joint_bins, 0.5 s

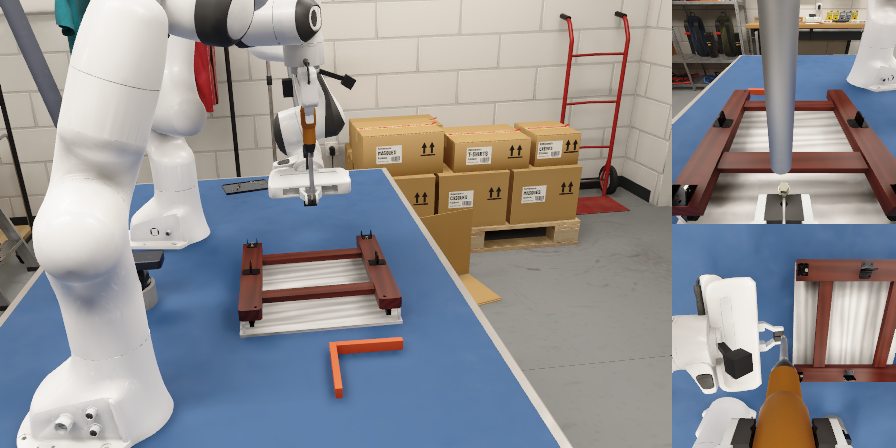R joints 10 21 54 99 -20 69 70, 400 169 344, 3 0 -100, 0 -100 0, 35. L joints -39 14 38 155 82 68 15, 399 182 142, 0 -97 -24, -100 0 0, 2. Camera 319 -1138 618, 9 92 -38, 99 -11 -3

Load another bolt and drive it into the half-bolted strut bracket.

128 128 127 135 127 119 130 0 128 128 128 128 128 128 128 0
